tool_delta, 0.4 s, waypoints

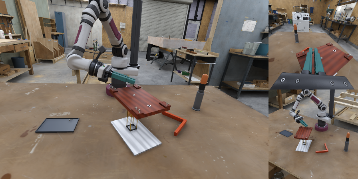R 5 191 554, 96 26 -4, -4 0 -100, 6. Camera 407, 3 38 92, 100 -7 0

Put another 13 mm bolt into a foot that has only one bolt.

R496497504502502499494
